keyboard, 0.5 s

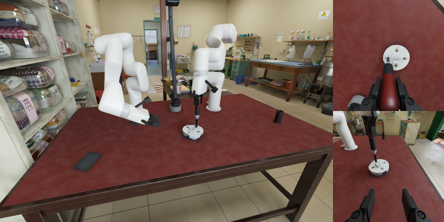R -65 368 706, 87 45 19, 21 0 -98, 54. L 182 308 842, 0 100 0, -65 0 -76, 30. Camera 527, -1 41 91, 100 2 0

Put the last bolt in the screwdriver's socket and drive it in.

L> f1 x30
